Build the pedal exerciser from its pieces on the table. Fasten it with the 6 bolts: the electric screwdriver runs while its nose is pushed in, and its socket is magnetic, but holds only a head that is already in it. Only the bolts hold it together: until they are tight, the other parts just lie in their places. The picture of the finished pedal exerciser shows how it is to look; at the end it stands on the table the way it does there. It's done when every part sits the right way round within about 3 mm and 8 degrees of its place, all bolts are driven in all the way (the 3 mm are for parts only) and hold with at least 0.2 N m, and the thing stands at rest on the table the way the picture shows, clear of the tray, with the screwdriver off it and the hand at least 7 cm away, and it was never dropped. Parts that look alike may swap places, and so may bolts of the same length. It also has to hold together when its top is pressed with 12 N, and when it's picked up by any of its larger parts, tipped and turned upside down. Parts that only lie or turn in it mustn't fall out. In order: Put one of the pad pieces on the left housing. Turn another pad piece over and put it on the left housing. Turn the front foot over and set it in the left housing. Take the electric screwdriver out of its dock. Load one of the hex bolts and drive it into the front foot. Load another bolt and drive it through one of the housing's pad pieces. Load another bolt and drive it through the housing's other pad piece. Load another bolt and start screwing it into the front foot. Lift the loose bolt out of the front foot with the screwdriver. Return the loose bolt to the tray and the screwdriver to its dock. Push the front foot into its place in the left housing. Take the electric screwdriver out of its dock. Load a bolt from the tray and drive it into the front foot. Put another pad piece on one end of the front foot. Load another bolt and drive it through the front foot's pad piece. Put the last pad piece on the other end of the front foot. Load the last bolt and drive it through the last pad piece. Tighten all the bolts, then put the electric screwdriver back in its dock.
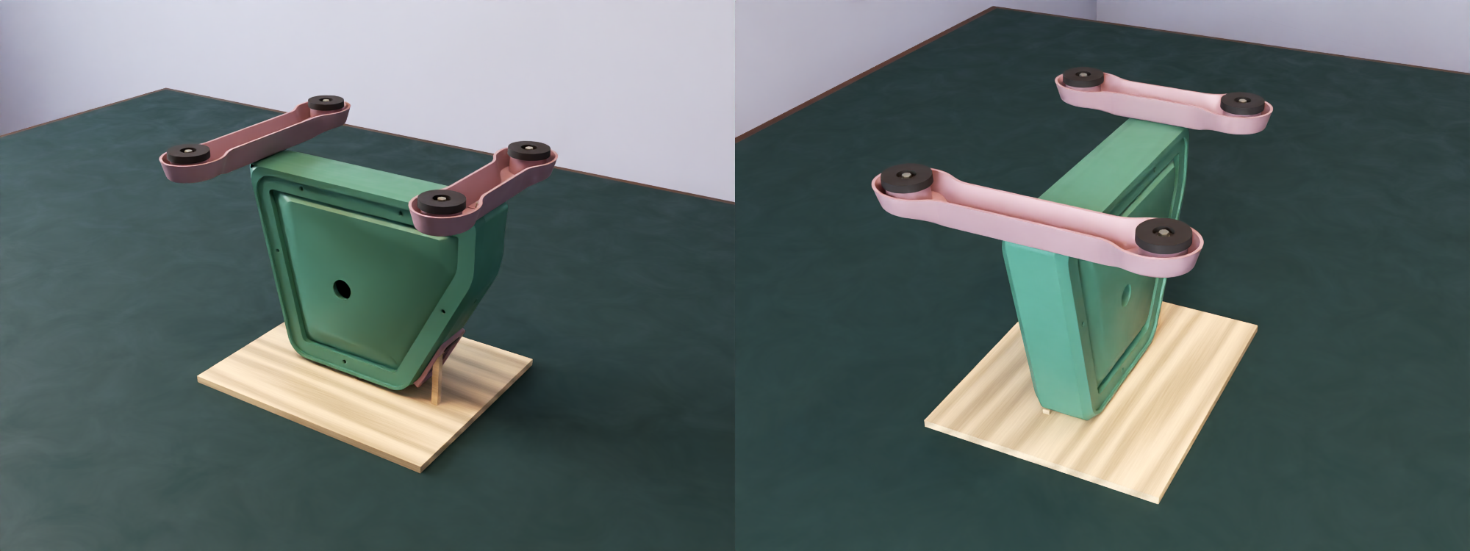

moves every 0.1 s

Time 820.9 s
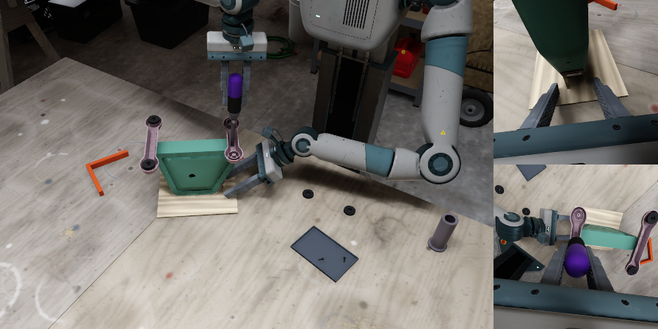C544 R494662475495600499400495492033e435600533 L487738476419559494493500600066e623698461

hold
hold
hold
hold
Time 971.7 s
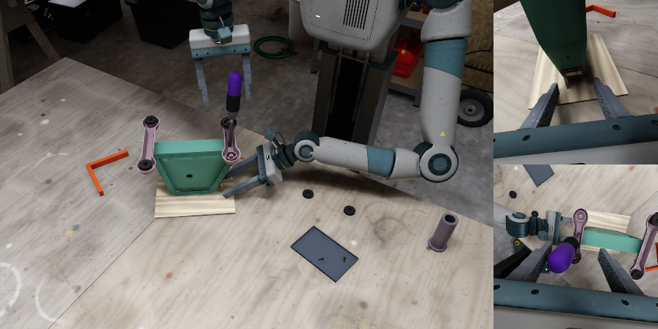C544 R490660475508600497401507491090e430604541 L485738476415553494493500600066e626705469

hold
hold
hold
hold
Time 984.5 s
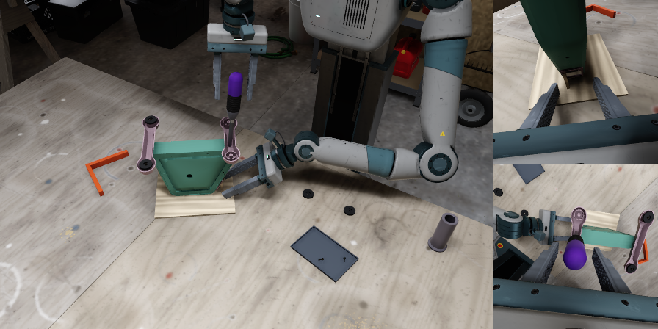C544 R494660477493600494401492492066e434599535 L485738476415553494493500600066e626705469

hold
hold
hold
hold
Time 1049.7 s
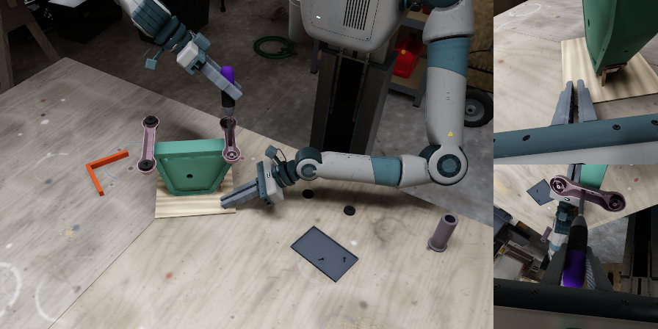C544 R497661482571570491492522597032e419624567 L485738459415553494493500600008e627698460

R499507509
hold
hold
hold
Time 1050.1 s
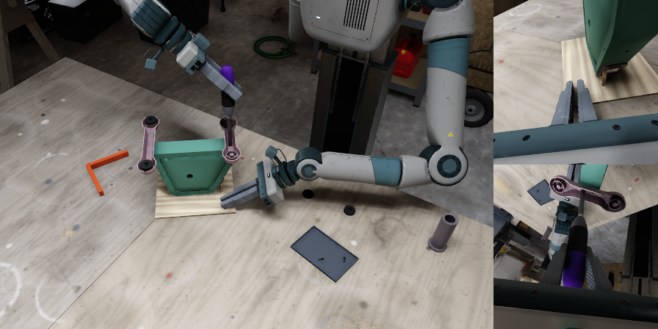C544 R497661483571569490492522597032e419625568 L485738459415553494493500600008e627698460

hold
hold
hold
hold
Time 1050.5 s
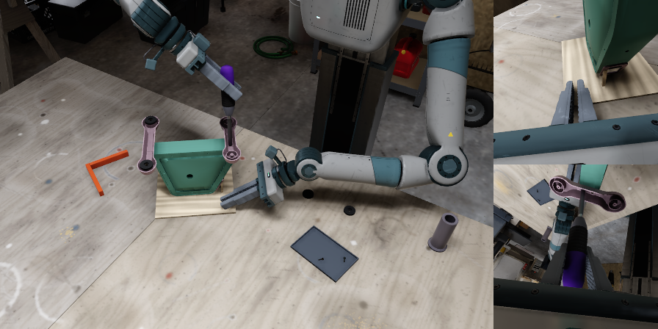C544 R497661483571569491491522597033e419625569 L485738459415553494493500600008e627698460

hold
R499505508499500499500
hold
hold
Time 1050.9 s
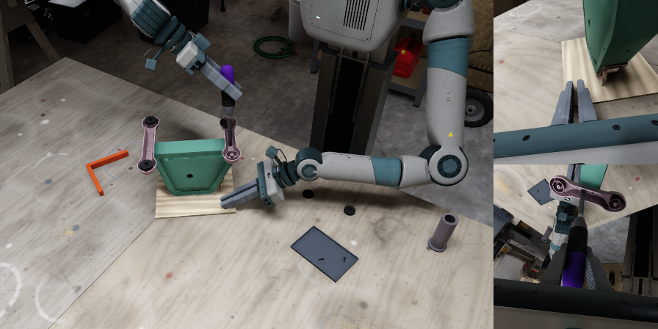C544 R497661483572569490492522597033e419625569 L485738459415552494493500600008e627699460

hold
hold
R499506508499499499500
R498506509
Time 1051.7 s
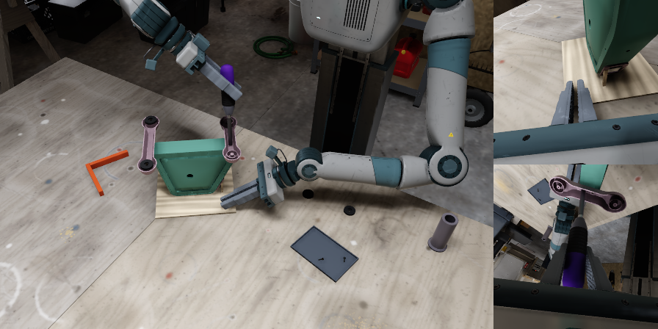C544 R497661483572568490493523597033e419625570 L485738459415552494493500600008e627699460

R498508511
R498507511
R498507510
R498507509
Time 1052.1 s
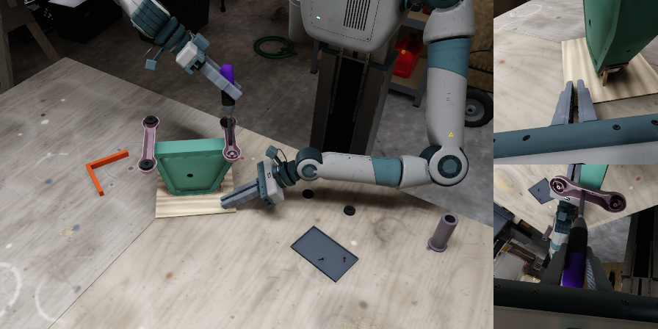C544 R497661483572568489492523597033e419626570 L485738459415552494493500600008e627699460

R498507510
hold
hold
hold
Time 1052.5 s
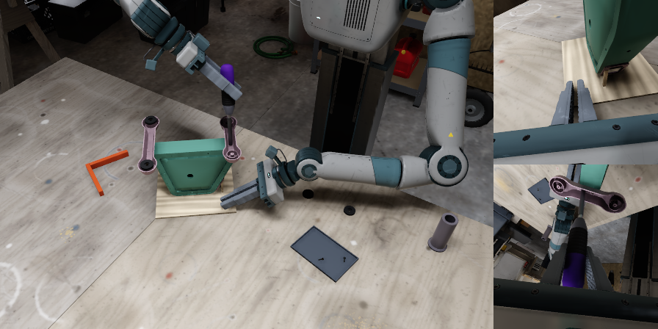C544 R497662483572568489492524597033e419626571 L485738459415553494493500600008e627699460

hold
hold
hold
R498508510498499500500
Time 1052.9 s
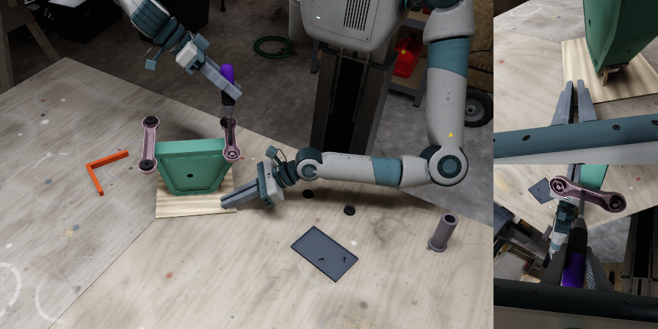C544 R497662484572568489492524597033e419626571 L485738459415553494493500600008e627699460

R498509511497499500500
R497509511496499500500
R498510511
R498509511
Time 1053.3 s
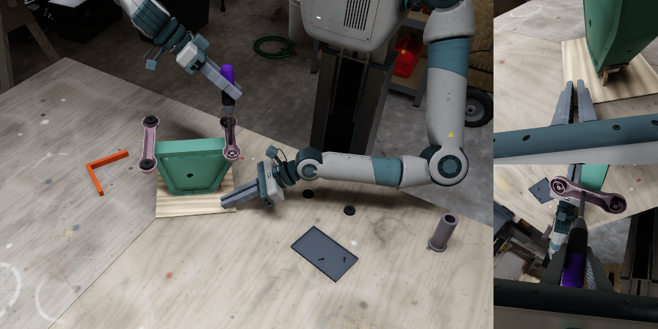C544 R497662484572568489492525596033e419626571 L485737459415552494493500600008e627699460

R498508511497500500500
hold
R498508510
hold
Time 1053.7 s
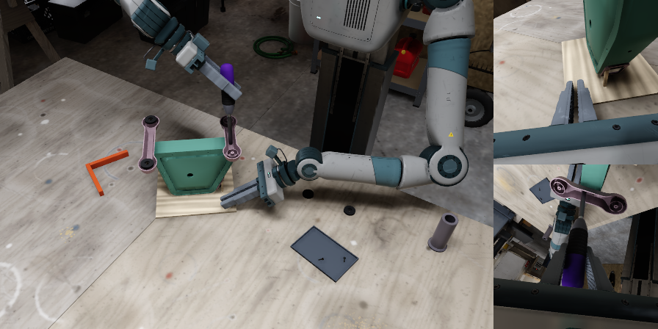C544 R497662484573568488492526596033e418626572 L485737459415552494493500600008e627699460

R498509509
R498508510
hold
hold
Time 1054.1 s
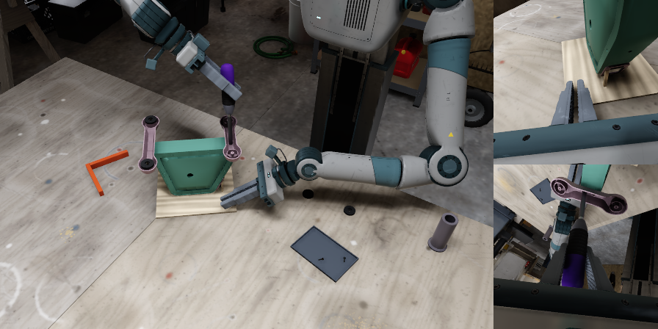C544 R497662484572568487492526596034e418626572 L485737459415553494493500600008e627698460

hold
hold
hold
hold
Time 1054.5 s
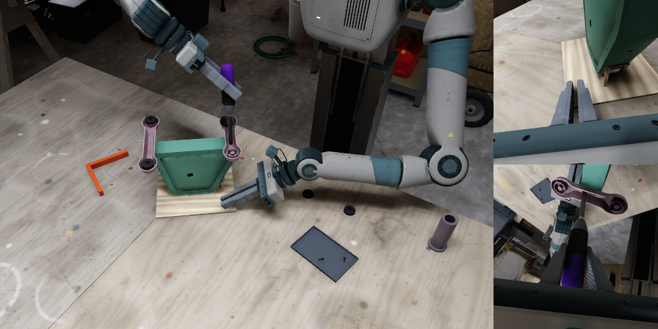C544 R497662484573567487493526596034e418627573 L485737459415552494493500600008e627699460

hold
R498509511498499500500
R498510512
R497510512497499500500
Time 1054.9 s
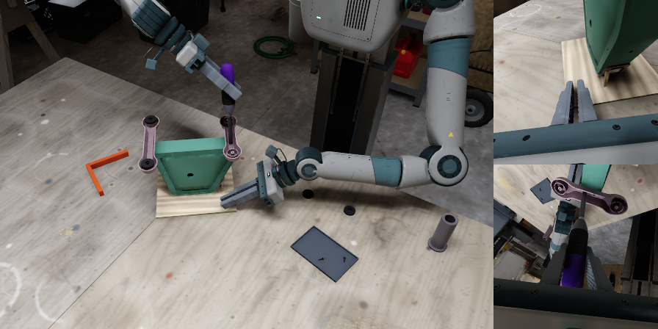C544 R497662484573568487492527596034e418627573 L485737459415553494493500600008e627698460

R497510512
hold
hold
R498510511
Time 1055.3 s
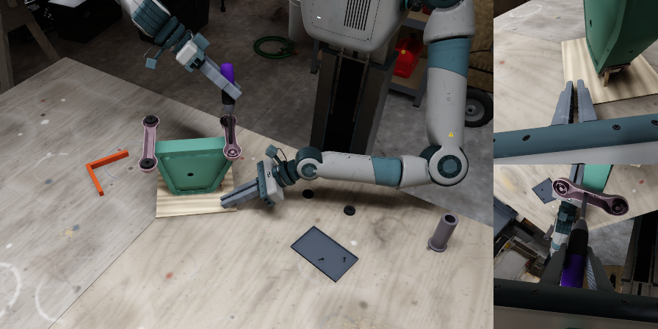C544 R497662485573567486493528596034e418627574 L485737459415552494493500600008e627698460

hold
hold
hold
R498511511
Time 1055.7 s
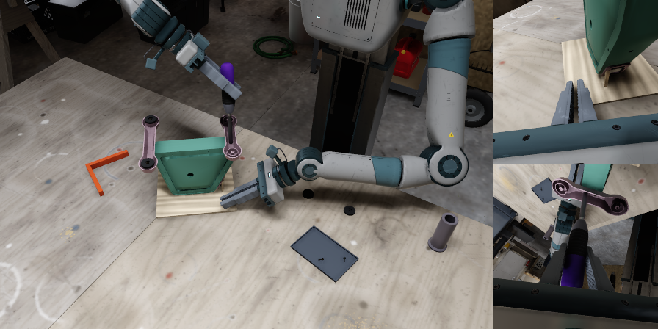C544 R497662485573567486492528596034e418627574 L485737459415552494493500600008e627699460

R498511511
R498510511
hold
hold
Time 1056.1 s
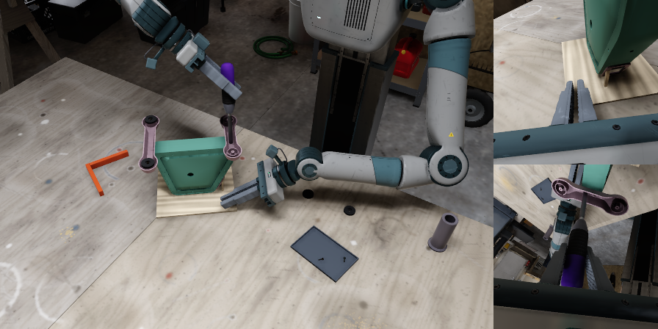C544 R497662485572567486492528596034e418627574 L485737459415552494493500600008e627699460

R497511511498499500500
R498511512
R498512513498499500500
R498513513497499500500
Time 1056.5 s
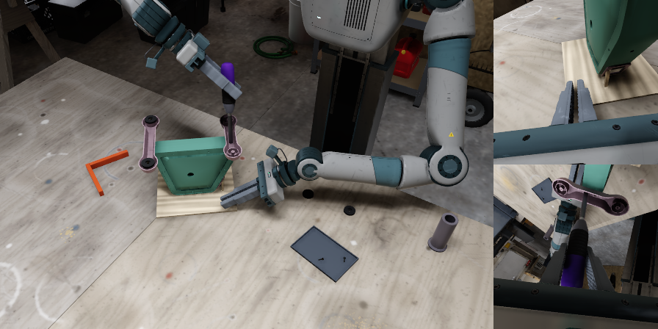C544 R497662485573567485493529595034e418627574 L485737459415552494493501600008e627699460

hold
hold
R498513512
R498514512
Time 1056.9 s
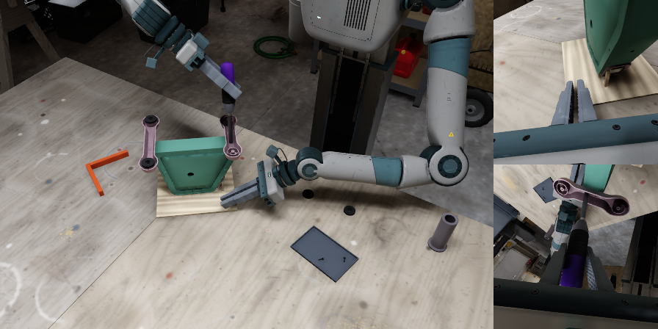C544 R497662485573567484493530595035e418627575 L485737459415552494493501600008e627699460

R498513512
hold
hold
hold
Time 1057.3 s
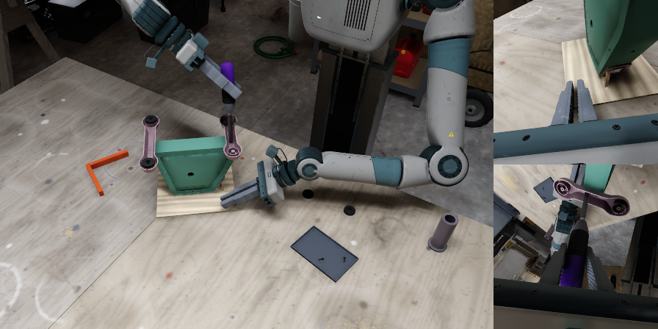C544 R497662485573567484493531595035e418628576 L485737459415552494493501600008e627699460

hold
hold
hold
hold
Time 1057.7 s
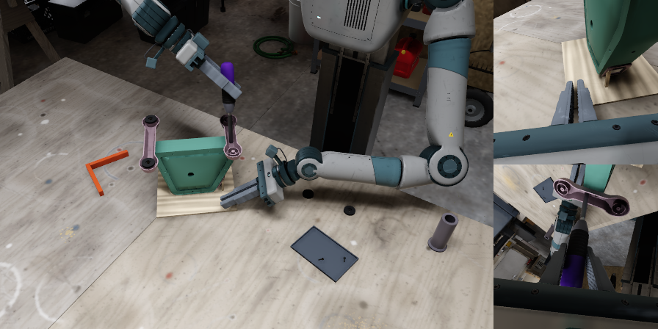C544 R497662485573567484493531595035e418628576 L485737459415552494493500600008e626698460

hold
hold
hold
R499514512499499500500
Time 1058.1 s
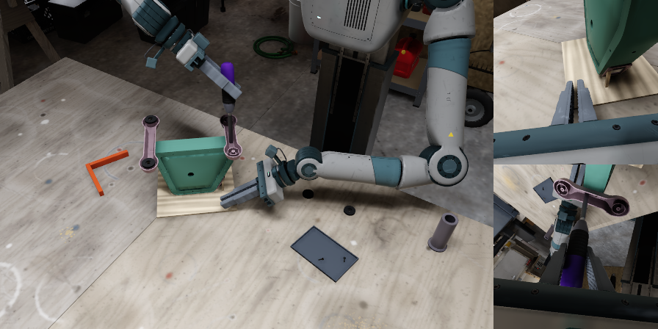C544 R497662485573567484493530595035e418627576 L485737459415553494493500600008e626698460

R498514513498499500500
R498515514
R498515515
hold
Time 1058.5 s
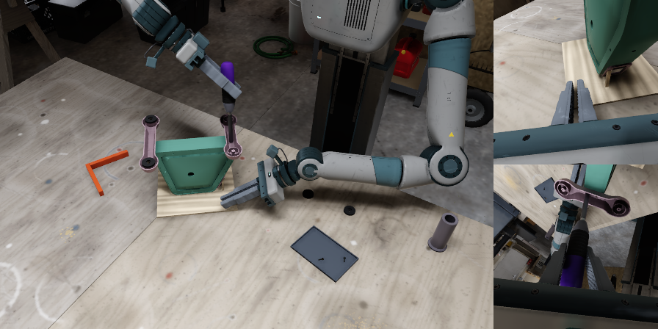C544 R497662486573566483493532595035e418628577 L485737459415552494493501600008e627699461

hold
hold
hold
R499516512
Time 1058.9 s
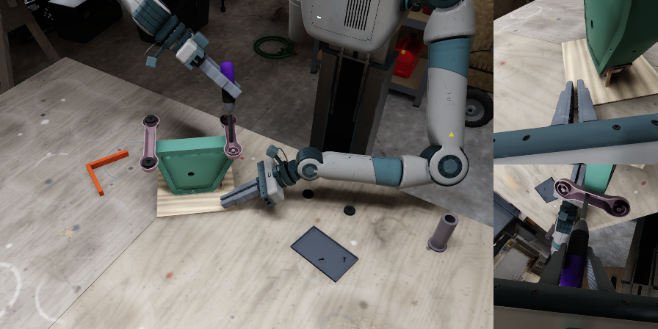C544 R497662486573566483493532594035e418628577 L485737459415552494493501600008e627699460

R498515512
hold
R498515513499499500500
hold
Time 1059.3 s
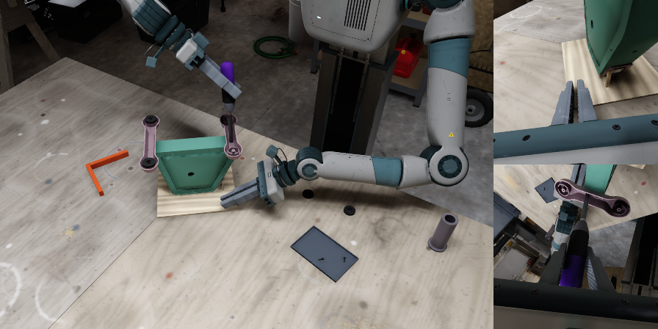C544 R497662486573566483493532594035e418628577 L485737459415552494493501600008e627699460

R499516513
R499515512
hold
hold
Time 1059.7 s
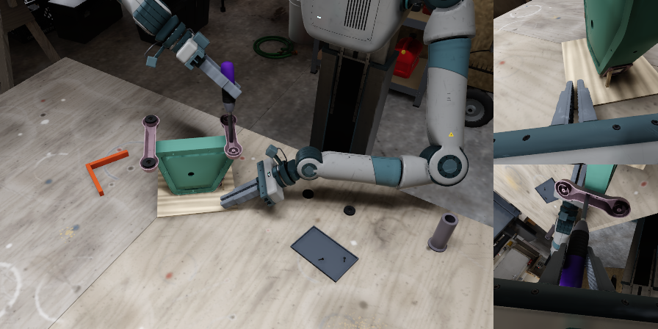C544 R497662486573566482493533594036e418628577 L485737459415552494493500600008e626698460

hold
hold
hold
hold
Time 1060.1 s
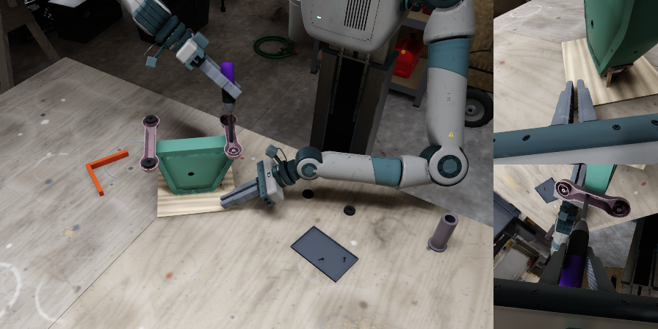C544 R497662486573566483493533594036e418628577 L485737459415552494493500600008e626698460

hold
R498515513
hold
hold
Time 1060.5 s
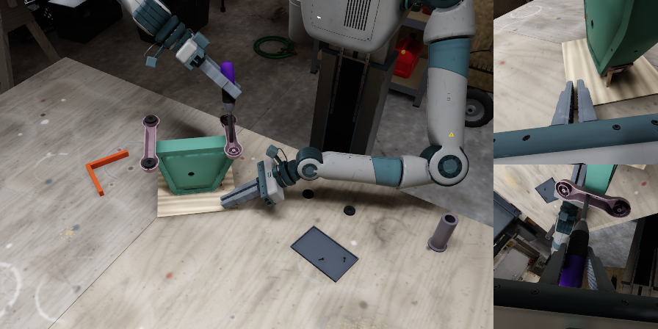C544 R496662486573566482493533594036e418628577 L485737459415552494493501600008e627699460

hold
hold
hold
hold
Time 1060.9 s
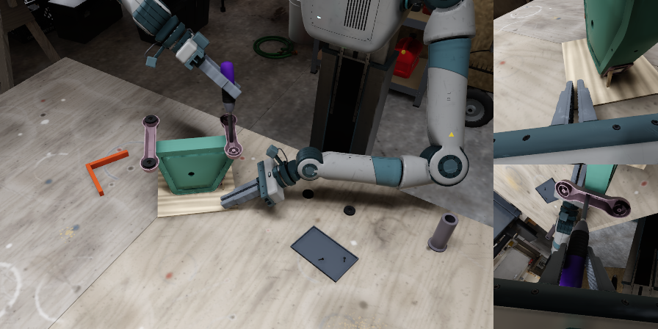C544 R496662486573566482494533594036e418628578 L486737459415552494493501600008e627699461

hold
hold
hold
hold
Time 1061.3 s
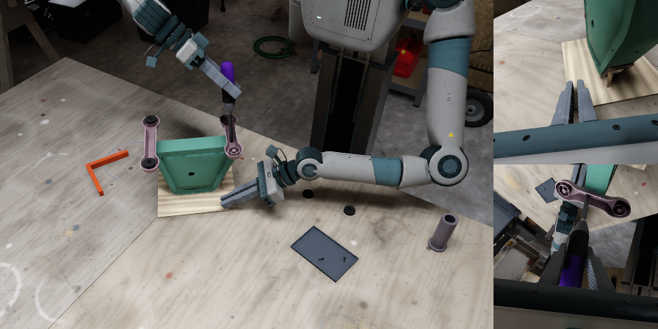C544 R496663486573566482493533594036e418628577 L485737459415552494493500600008e627698460

hold
hold
hold
hold
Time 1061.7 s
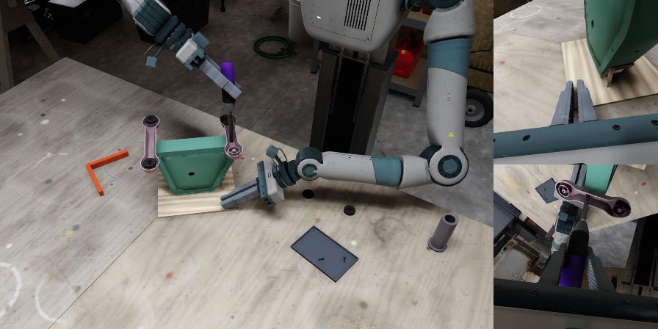C544 R496663486573566482493533594036e418628577 L485737459415552494493501600008e627699460

hold
hold
hold
hold
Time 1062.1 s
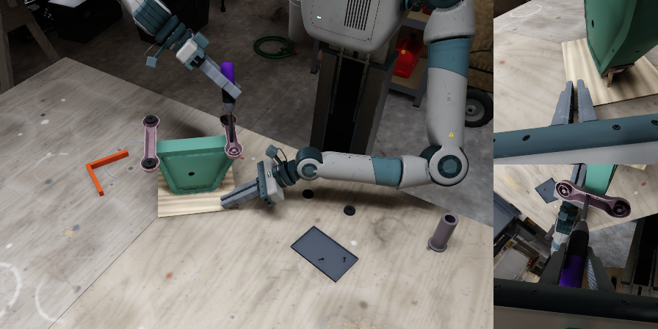C544 R496663486573566482493533594036e418628577 L485737459415552494493500600008e627698460

hold
hold
hold
hold
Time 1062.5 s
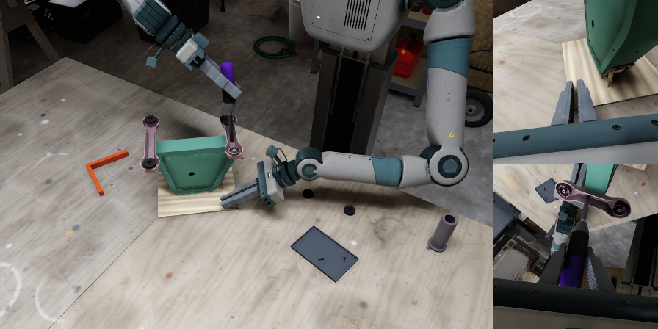C544 R496663486573566482493533594036e418628577 L485737459415552494493500600008e627699460

hold
hold
hold
hold
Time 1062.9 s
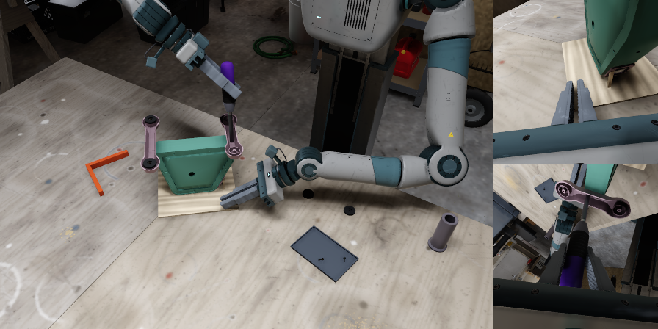C544 R496663486573567483493532594036e418628577 L485737459415553494493500600008e626698460

hold
hold
hold
hold
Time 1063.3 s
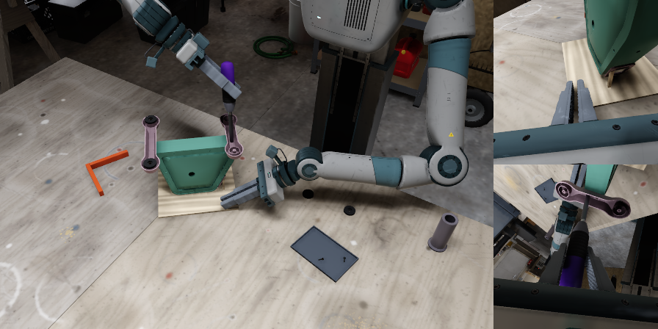C544 R496663486573567482493533594036e418628577 L485737459415552494493500600008e627699460

hold
hold
hold
hold
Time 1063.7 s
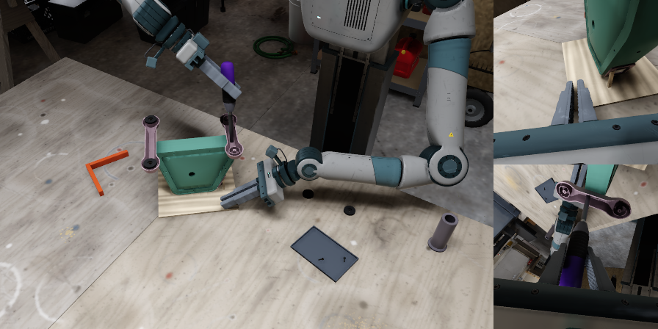C544 R496663486573566482493533594036e418628577 L485737459415552494493500600008e627699460

hold
R499513511500499500500
R499512510502499500500
R499510508503499500500
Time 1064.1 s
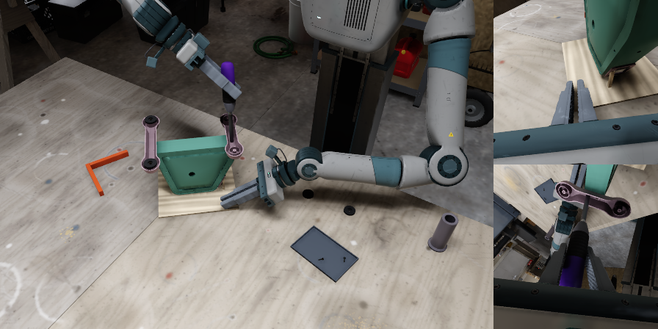C544 R497663486572567483493532595036e418628577 L485738459415552494493500600008e627699460

R498509507503498500500
R498507506503498500500
R498505506503498500500
R498503505503499500500
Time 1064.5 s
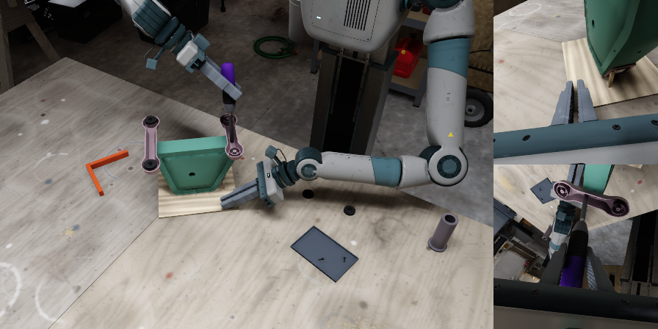C544 R497663485572568487492527596035e418627574 L485738459415553494493500600008e626698460

R498502504503500500500
R498501503503500500500
R499502501503500501500
R499501499503499501500
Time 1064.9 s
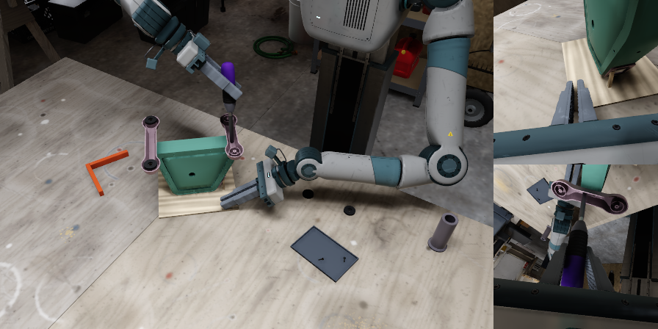C544 R497662485572569489492523597034e419626571 L485738459415553494493500600008e627699460

R499500496503500501500
R499500495504500501500
R500499493505500501500
R501499494505500501500
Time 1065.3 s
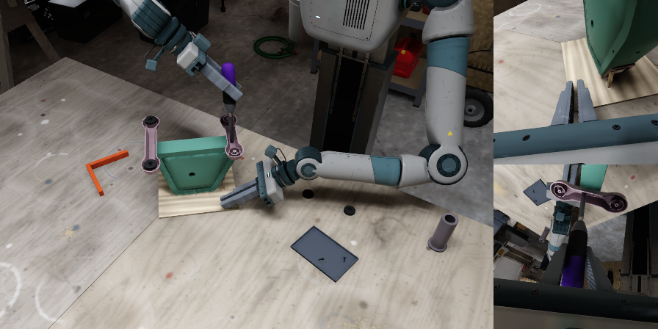C544 R497661483571570494492517598033e419625567 L485738460415553494493500600008e627698460

R502500494504500502500e503492487
R502500495503500502500
R502499493503500503500
R501496491503500502500
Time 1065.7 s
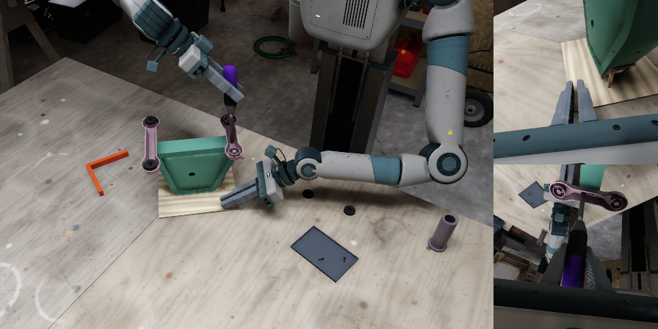C544 R498661482570572497491512599033e421623562 L485738460415553494493500600008e627698460

R500491491504500500500
R499489492503500499500
R499489494501500499500
hold
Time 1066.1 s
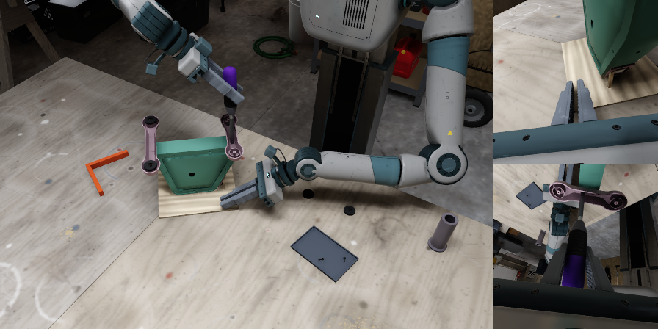C544 R498661479569572501491507599033e422622558 L485738459415553494493500600008e627698460

hold
hold
hold
hold
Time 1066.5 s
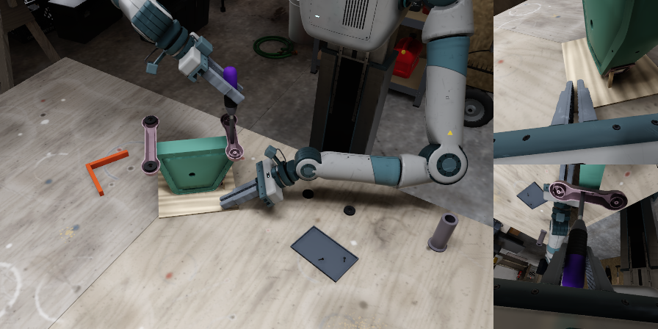C544 R498660479569572500491508599032e422622558 L485738459415553494493500600008e627698460

hold
hold
hold
hold
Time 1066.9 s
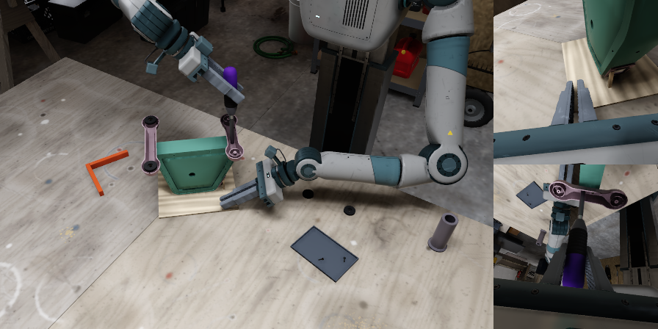C544 R498660479570572501491507599033e422621557 L485738459415553494493500600008e627698460

R498494500
hold
R499495499499500500540
R499495500499500500540
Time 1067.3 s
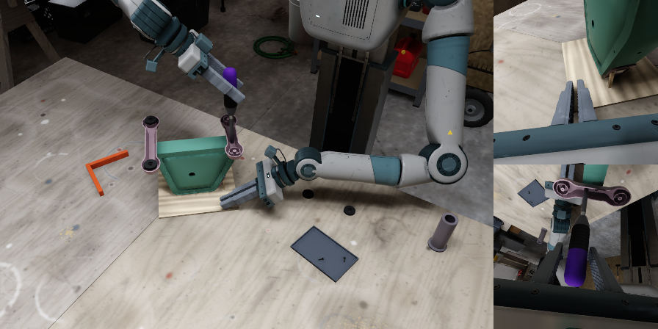C544 R498657479570571500491509599066e422621558 L485738459415553494493500600008e627698460

R498502501500500501540
R498505500501500500527
hold
hold
